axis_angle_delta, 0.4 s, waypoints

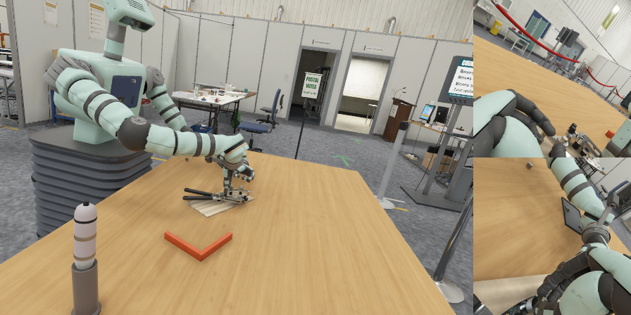R 566 -60 52, 0 0 -100, -13 99 0, 4, tips 13 32 104, 20 49 105, 5 48 105. L 598 30 53, -25 -95 -18, -97 25 0, 5, tips 15 -27 91, 15 -52 92, 6 -36 62. Base. Camera 739 -944 449, -16 94 -30, 97 21 14

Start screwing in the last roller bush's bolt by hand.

right position: -0.1 0.0 0.0; rotation: -0.01 0.00 -1.00 35.4; gripper: 0.1; thumb: 0.0 0.2 -0.1; index: 0.0 0.0 0.0; middle: 0.0 -0.1 -0.1
left position: 0.0 0.0 0.0; gripper: 0.5; thumb: 0.0 0.0 0.0; index: 0.0 0.0 0.0; middle: 0.0 0.0 0.0
base: 0.0 0.1 0.0
